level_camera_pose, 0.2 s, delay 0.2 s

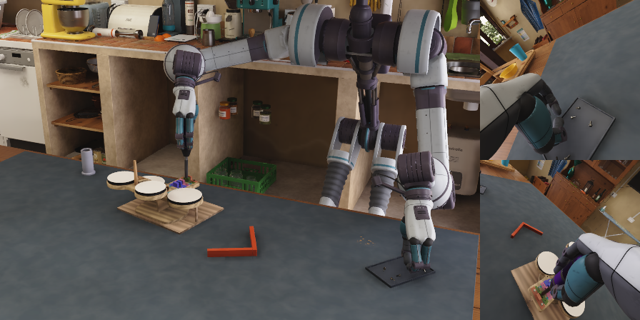R -160 585 1638, -1 100 -4, -11 -4 -99, 25, tips 21 35 153, 33 78 154, 8 82 154. L 427 758 1198, -3 100 -3, -4 3 100, 0, tips 24 -45 133, 27 -72 135, 8 -54 93. Base. Camera 1547, 0 37 93, 100 0 0
R460646660499600496489496401025t500500500i500500500m500500500 L607689550497600497496503600000t500500500i500500500m500500500 B500500500

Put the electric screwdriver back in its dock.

R460645660498600496490496401010t501524493i499491498m500487495 Li500501500m500499500
